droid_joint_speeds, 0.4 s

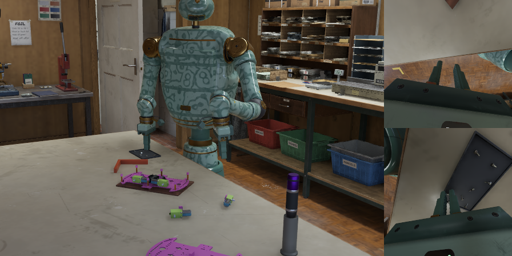R joints 1 15 -33 119 60 -135 166, 282 -138 20, 0 -1 -100, 98 20 0, 8. L joints 32 28 -11 88 89 -147 16, 472 367 108, -6 6 -100, -79 -62 1, 28. Torso joints 364. Base. Camera 2063 1158 626, -84 -49 -23, -51 86 1

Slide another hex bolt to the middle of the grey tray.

[0.01, -0.06, 0.05, -0.05, -0.02, -0.02, -0.05, 0.95, 0.00, 0.00, 0.00, -0.01, -0.01, 0.01, -0.01, 0.74, 0.002, 0.000, 0.000, 0.000]
